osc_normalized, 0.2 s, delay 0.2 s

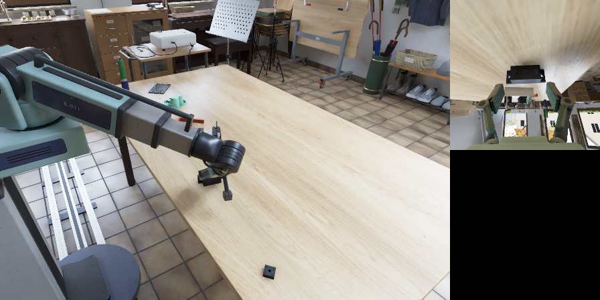R 491 -267 819, 16 65 -75, -97 25 0, 78. Base. Camera 91 -935 1428, 46 70 -55, 84 -55 1

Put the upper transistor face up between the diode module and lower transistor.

[-0.004, 0.008, -0.022, 0.112, -0.028, 0.001, -0.62, 0.000, 0.000, 0.000]
